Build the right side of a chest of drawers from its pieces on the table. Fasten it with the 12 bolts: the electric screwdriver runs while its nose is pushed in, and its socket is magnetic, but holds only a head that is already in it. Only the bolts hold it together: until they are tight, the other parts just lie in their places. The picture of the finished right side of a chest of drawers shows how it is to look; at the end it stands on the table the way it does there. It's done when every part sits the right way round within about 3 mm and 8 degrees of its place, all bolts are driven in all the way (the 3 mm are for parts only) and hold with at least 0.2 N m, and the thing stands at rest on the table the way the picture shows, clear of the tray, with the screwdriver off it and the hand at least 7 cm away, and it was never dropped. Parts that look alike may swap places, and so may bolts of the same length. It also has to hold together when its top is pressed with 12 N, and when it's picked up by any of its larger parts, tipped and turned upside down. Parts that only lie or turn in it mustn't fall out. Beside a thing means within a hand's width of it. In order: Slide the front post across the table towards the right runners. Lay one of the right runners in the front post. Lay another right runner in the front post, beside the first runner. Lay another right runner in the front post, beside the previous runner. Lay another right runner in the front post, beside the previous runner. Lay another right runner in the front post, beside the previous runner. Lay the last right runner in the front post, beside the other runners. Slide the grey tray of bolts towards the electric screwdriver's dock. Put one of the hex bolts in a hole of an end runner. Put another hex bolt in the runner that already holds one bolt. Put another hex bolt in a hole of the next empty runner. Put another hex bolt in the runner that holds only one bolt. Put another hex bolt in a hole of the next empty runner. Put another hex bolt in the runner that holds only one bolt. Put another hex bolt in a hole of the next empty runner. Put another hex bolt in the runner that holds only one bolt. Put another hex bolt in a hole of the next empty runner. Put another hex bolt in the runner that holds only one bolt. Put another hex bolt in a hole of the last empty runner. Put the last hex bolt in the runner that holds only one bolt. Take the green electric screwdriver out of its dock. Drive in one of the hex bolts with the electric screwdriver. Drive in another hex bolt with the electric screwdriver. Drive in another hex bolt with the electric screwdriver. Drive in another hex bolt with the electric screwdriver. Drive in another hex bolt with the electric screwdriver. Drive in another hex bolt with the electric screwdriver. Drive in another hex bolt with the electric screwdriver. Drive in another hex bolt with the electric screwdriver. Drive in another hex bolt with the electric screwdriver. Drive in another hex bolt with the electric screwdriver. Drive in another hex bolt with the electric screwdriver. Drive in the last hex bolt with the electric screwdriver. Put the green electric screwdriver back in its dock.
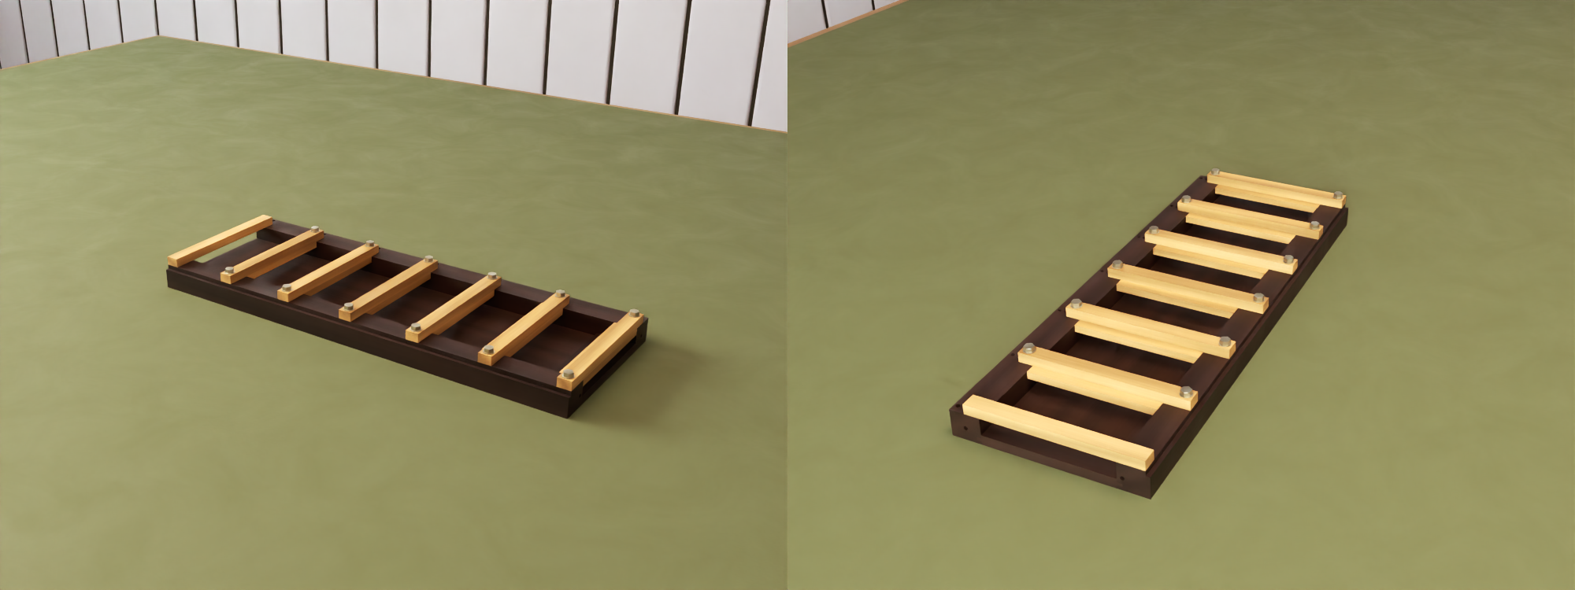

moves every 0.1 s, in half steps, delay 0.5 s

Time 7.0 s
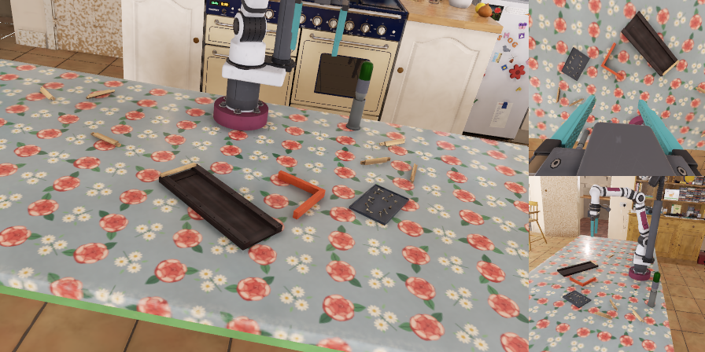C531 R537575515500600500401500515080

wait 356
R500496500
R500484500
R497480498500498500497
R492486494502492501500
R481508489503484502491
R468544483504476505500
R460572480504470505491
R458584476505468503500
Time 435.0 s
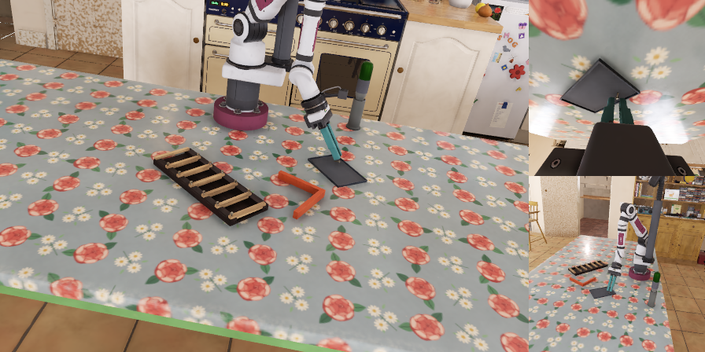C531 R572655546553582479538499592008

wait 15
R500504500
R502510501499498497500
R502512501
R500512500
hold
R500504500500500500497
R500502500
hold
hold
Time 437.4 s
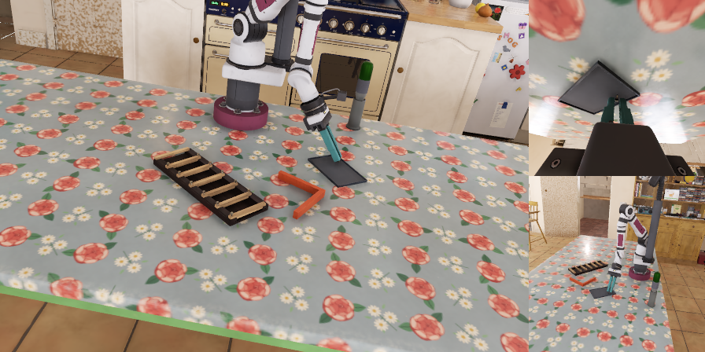C531 R573657546554582479537499593008

R500500500500500500497
hold
hold
R500500500500500500507
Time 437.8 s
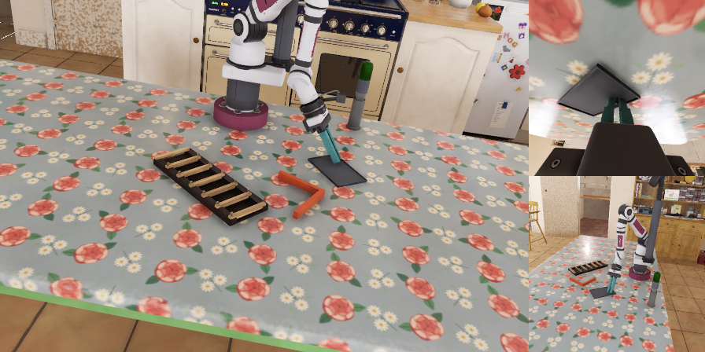C531 R573658546554582479537499593002

hold
hold
hold
hold
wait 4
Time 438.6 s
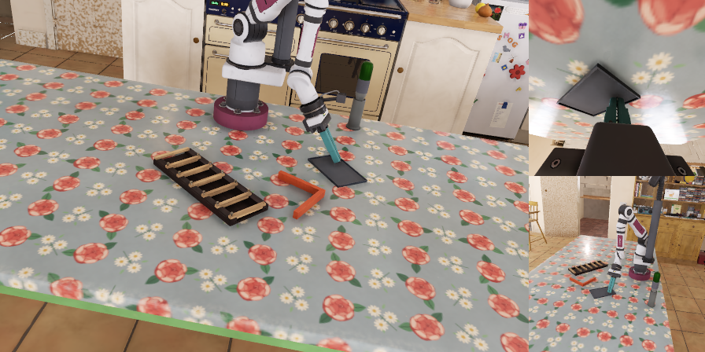C531 R573658546554582479537499593002

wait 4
R500496500
R500490500
R494488498
R489490495
R492500494500502500500
R495508497
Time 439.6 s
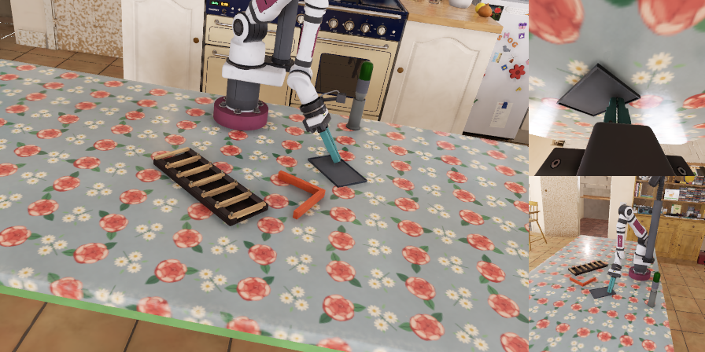C531 R573658546554582479537499593002

R497510498
R498510499
hold
hold
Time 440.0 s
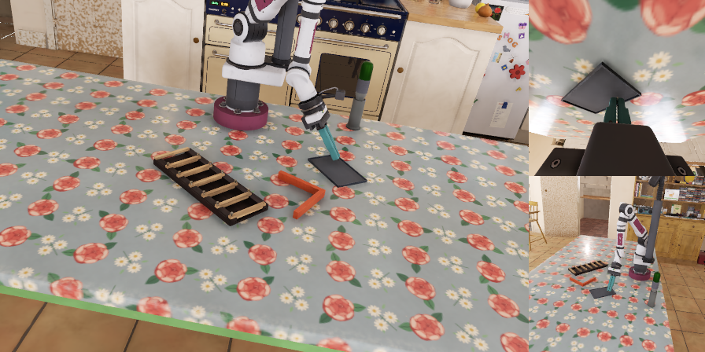C531 R571656545554581479538499593002

hold
hold
hold
R500500500500500500515
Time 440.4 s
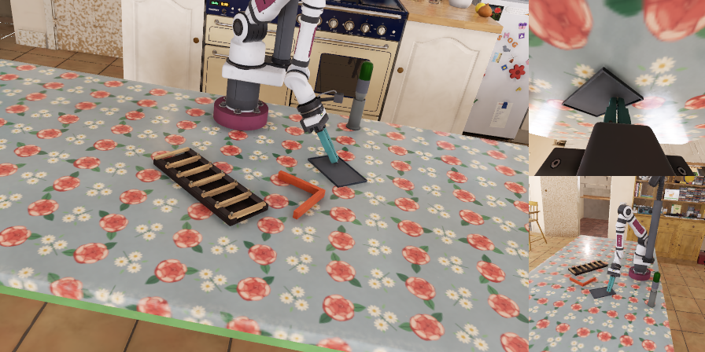C531 R571658545554581479538499592002

R500500500500500500507
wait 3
R500498500
R500494500
R500486500500496500500
R502480501499492497500
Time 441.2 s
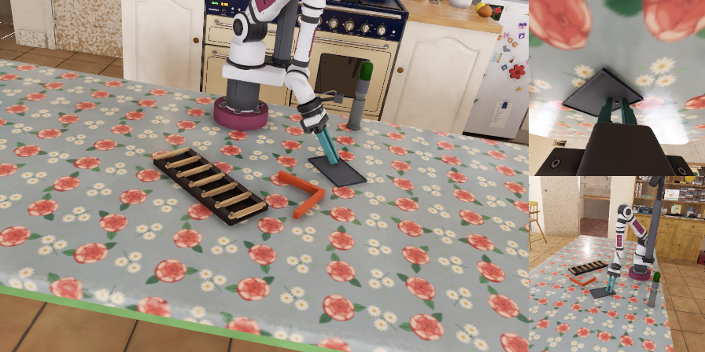C531 R571658545554581478538499592008

R500482500497484491500
R500490500497476483500
R501496498497470479500
R500500500497466476505
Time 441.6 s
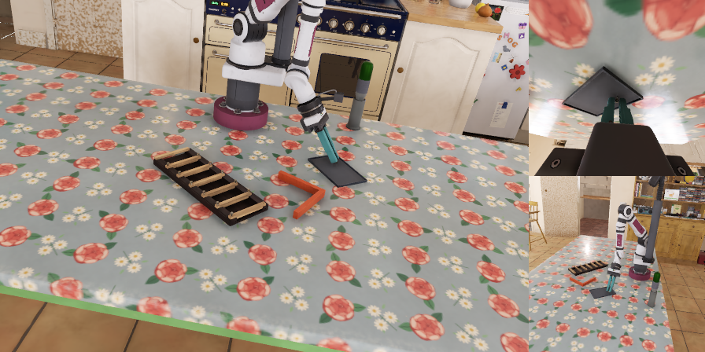C531 R571656545554581479537499593008

R500500500495464475500
R500500500496464473500
R500500500495462472500
R500500500491458470500
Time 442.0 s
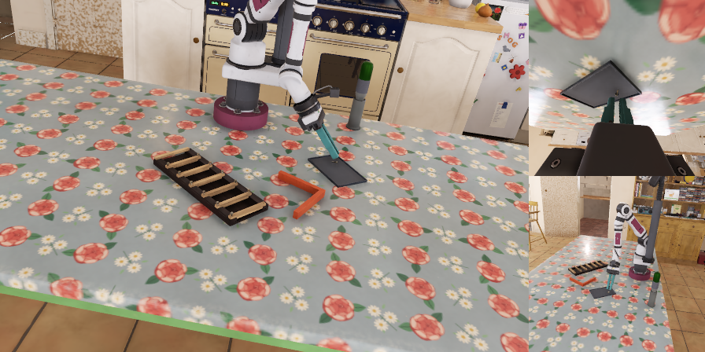C531 R571654545565575488521498598008

R499500502487454469500
R499500502483448472500
R499500502480444477503
R501500503477442480500
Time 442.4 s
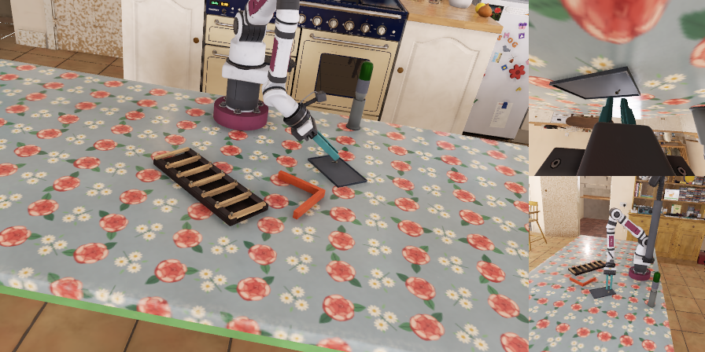C531 R571654545580560506493500600013

R501500503474438482500
R501500503473436486500
R499500502473438489496
R500500500474438492500
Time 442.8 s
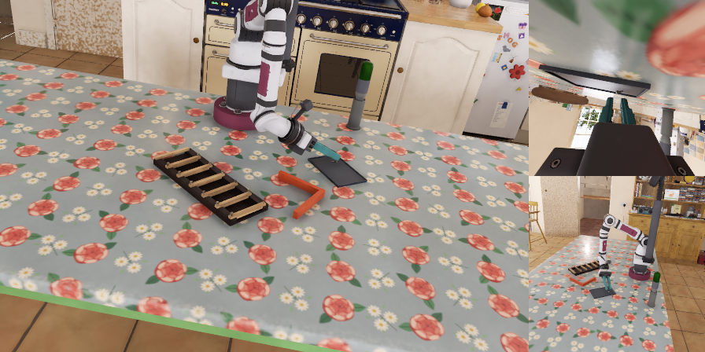C531 R571654545584544532457517589013

R500500500475436498500
R499500502476436500500
R501500503476436500500
R500500500478436504500
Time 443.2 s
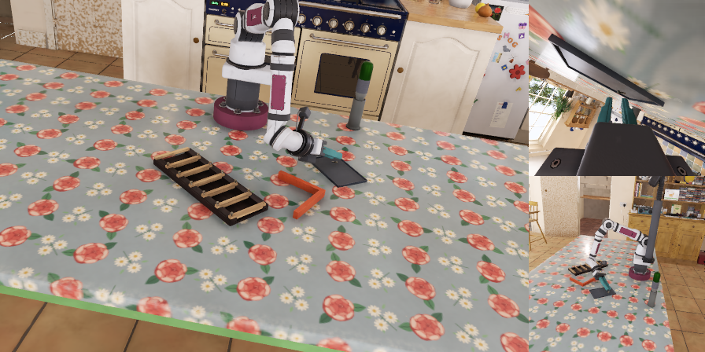C531 R570654545566545560425539553012

R500500500479436510500
R501502503478436511500
R501502503478436514500
R499500502479436520500
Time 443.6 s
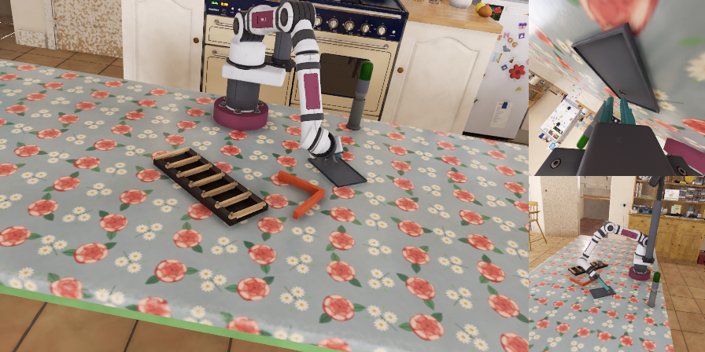C531 R570654545532557576411545503012

R499500502481438524500
R500502500482438526500
R500502500482442526500
R499504502482448526500
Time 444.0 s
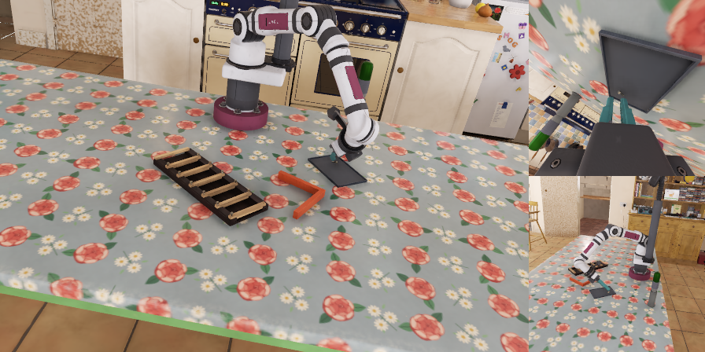C531 R570654544489570570419534453012

R500506500485462522500
R498508499491478513500
R498508499
R500504500499498502500
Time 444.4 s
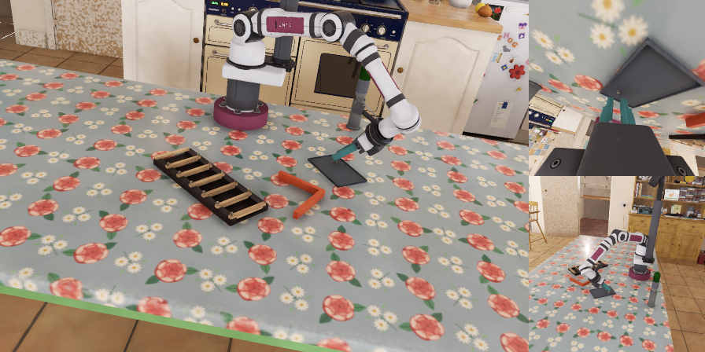C531 R570654544448572545445512417012

hold
hold
hold
hold
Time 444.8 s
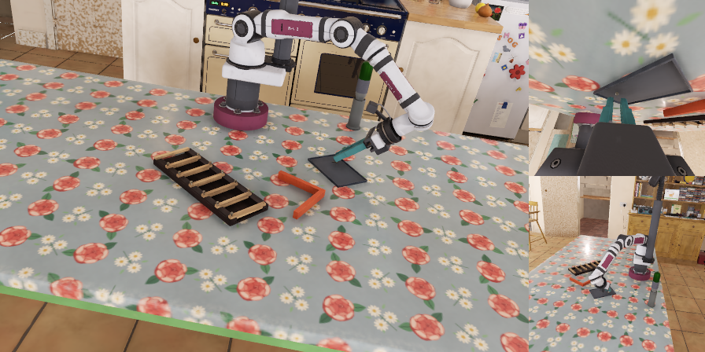C531 R570655544433569528462500408012

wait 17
R500502500
R500508500501498498500
R502512501
R501512503
R500508500
R500504500
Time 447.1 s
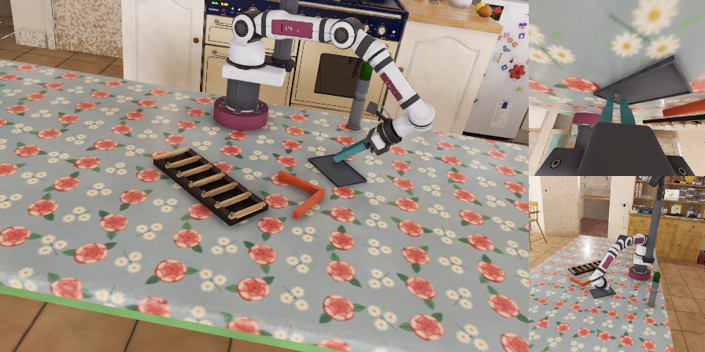C531 R570655544432568528462499408012

R500502500498500499497
hold
R500502500500500500497
R500502500502500501497
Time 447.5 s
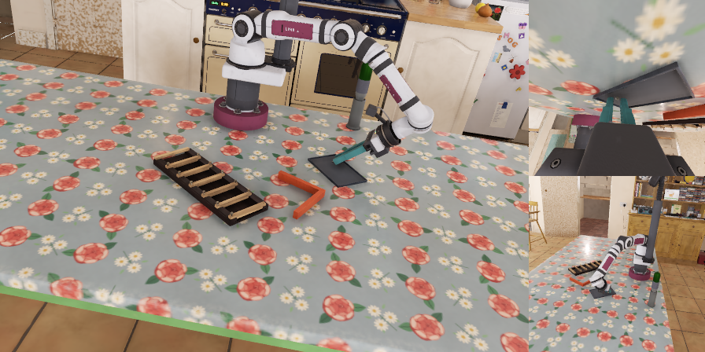C531 R570658544433569527463500407012

hold
hold
hold
hold
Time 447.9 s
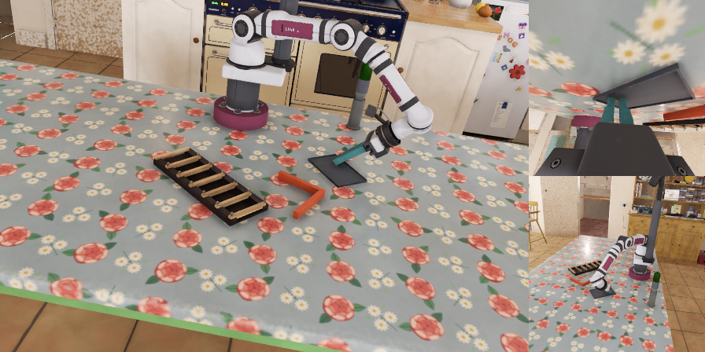C531 R570658544433569527462500407008

hold
hold
hold
hold
